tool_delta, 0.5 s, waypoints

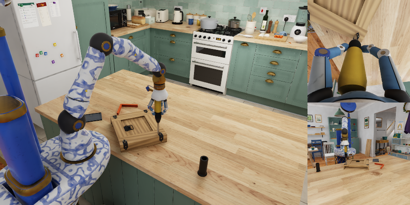R 35 665 1076, 4 100 2, 96 -4 27, 27, tips 0 -36 146, 17 5 145, -10 8 146. Base. Camera 868, 0 49 87, 100 0 0

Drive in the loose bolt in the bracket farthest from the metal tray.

R499501492500500500485t500536483i470481476m520471477 B500500500
